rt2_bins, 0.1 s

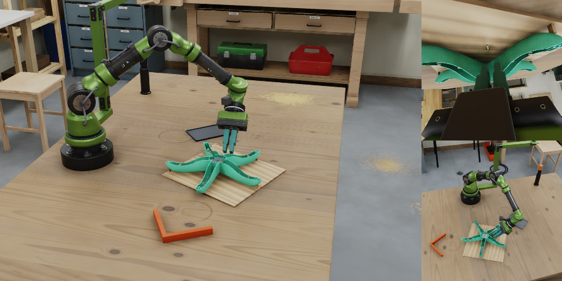R 460 81 54, 2 -71 -71, 100 3 -1, 11. Camera 788 -1380 809, -23 87 -44, 97 25 -1

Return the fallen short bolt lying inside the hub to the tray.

0 128 128 126 128 128 128 226
